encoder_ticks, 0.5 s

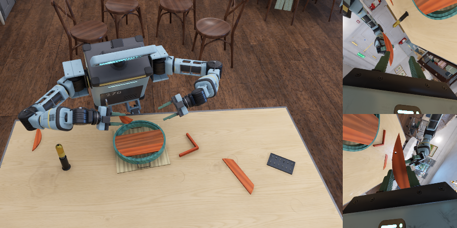R joints 114 53 -67 113 -49 50 19, 463 -72 364, 1 93 -37, -55 32 77, 35. L joints 124 63 -85 109 155 -50 -26, 475 137 350, 0 -96 -29, 80 17 -58, 52. Torso joints 376. Base. Camera 1538 -233 1495, -65 26 -71, 34 94 3
3349,2653,1288,3337,1495,2614,2264,35,3464,2769,1079,3292,3808,1481,1750,52,376,0,0,2048

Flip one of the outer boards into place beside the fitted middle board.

3235,2578,1333,3363,1505,2433,2111,25,3311,2671,1230,3313,3859,1630,1788,52,371,0,0,2048
